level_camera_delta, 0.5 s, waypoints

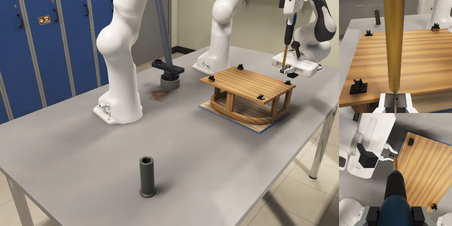R 477 244 1214, 2 100 -1, -50 0 -86, 34. L 486 456 1220, -81 19 -55, -56 0 83, 2. Camera 620, 0 47 88, 100 0 0

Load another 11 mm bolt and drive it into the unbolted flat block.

R499503501500500500466 L500500500500500500498
